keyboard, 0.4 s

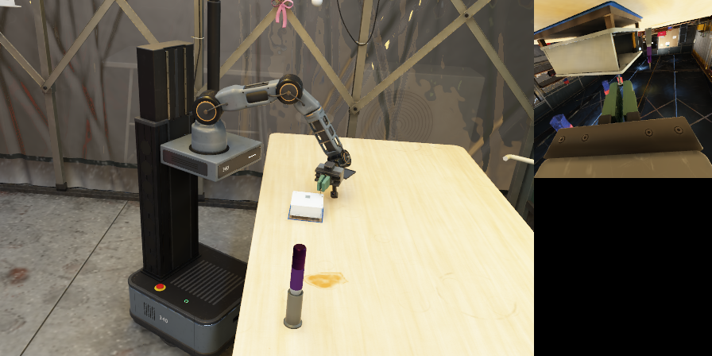R 237 761 1636, -43 18 -88, 90 0 -44, 6. Base. Camera 1613, 2 41 91, 100 -5 0

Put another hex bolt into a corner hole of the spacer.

> a1 f6 w1 x6
